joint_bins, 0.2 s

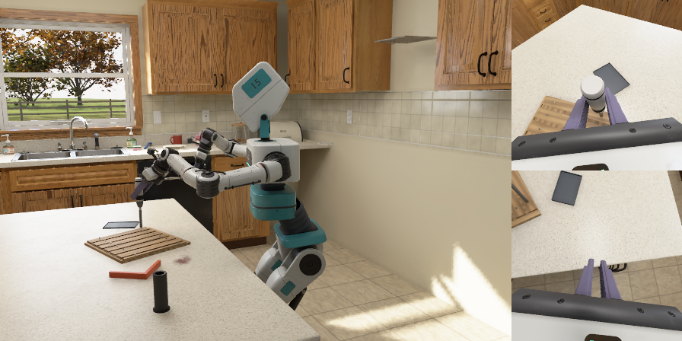R joints 82 67 -59 133 82 -99 -119, 419 -270 169, 41 0 -91, 0 -100 0, 14. L joints 82 25 -70 90 -122 68 34, 646 14 169, 61 -36 -71, -50 -86 0, 32. Torso joints 243. Base. Camera 361 2025 594, -12 -98 -16, -99 12 -1

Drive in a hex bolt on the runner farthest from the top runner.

128 128 128 128 128 128 128 28 127 129 128 130 127 128 129 0 128 128 128 128
